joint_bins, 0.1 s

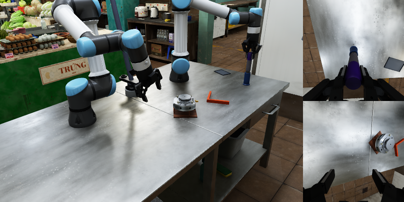R joints -9 -12 119 104 70 -9, 463 -264 231, -1 34 -94, 1 94 34, 85. L joints -43 0 111 111 90 44, 495 639 211, 0 0 -100, -100 6 0, 31. Camera 1184 -959 673, -65 62 -43, 70 71 -4

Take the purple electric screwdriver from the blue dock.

128 128 128 128 128 128 254 128 127 126 125 128 128 0
